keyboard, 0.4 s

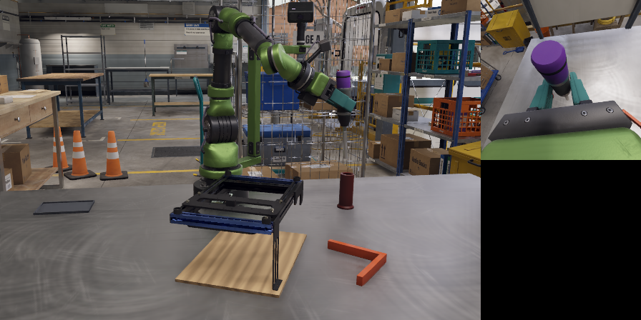R 253 117 1125, 82 49 30, 33 3 -94, 36. Camera 431, 0 22 97, 100 0 0

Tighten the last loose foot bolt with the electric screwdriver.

> a40 r4 s88 e10 l1 x36
